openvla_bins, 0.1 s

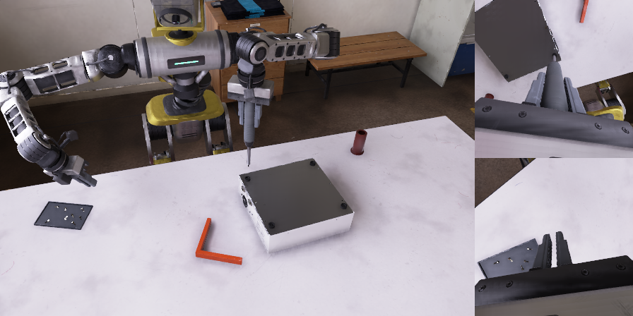R -435 72 1193, 40 47 79, 91 -6 -42, 9. L 34 -101 1094, -1 76 65, -95 -20 23, 30. Base. Camera 1710, 0 -76 -65

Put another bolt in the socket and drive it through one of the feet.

114 137 133 115 109 127 22 146 128 128 128 125 126 0 128 128 128
